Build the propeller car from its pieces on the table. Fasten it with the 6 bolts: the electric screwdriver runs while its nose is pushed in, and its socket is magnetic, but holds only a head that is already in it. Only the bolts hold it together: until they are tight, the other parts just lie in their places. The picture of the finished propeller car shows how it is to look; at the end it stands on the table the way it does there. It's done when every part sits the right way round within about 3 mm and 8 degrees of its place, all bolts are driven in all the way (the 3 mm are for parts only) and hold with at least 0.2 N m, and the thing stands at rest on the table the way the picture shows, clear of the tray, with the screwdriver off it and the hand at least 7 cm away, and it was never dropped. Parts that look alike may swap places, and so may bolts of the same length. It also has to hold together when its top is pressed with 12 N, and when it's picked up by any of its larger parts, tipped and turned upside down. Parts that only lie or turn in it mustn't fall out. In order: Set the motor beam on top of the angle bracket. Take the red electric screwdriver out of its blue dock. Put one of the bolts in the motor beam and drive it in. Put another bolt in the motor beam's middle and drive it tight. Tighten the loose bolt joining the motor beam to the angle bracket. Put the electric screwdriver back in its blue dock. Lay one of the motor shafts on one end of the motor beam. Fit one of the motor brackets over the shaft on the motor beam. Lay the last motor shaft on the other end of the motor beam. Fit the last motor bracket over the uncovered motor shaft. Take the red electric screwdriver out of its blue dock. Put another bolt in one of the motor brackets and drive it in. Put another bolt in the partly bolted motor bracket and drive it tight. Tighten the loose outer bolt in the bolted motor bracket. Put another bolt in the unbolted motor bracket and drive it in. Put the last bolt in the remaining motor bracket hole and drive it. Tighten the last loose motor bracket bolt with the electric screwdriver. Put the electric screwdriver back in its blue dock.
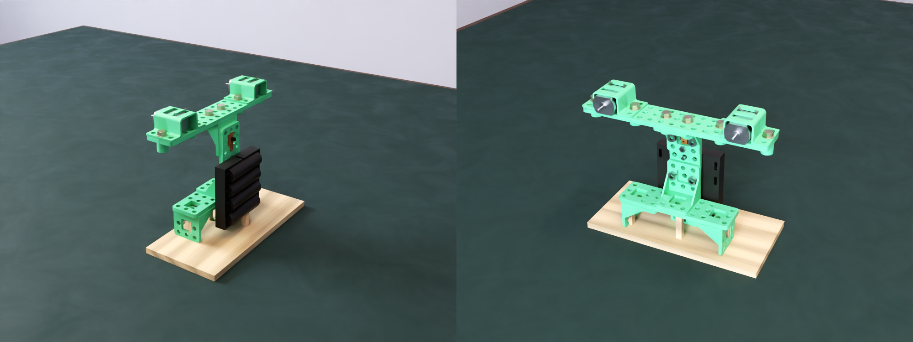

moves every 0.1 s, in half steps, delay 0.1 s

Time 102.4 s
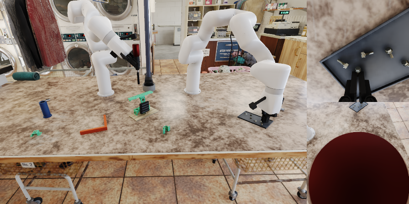C527 R478555475570571490486500401030e387496574 L646628444500600500485500599003e593507513

L501478498
L501474498
L500480500
L499486502
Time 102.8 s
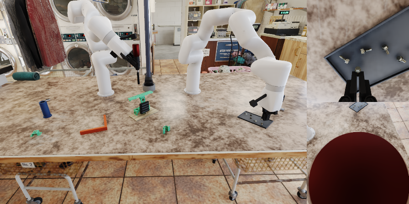C527 R478555475570571490486500401030e387496574 L646623444500600500485500599003e592505515

L499494502
hold
hold
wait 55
L495494502499500502500
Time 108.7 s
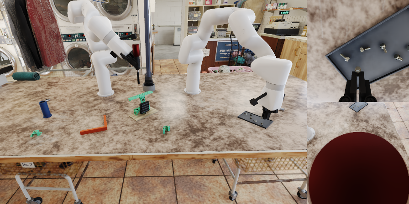C527 R478555475570571490486500401030e387496574 L646622444500600500485500599003e592505515

L485482504498500504500
L459474508498500510500
L426476512498500519500
L403484519498502523500
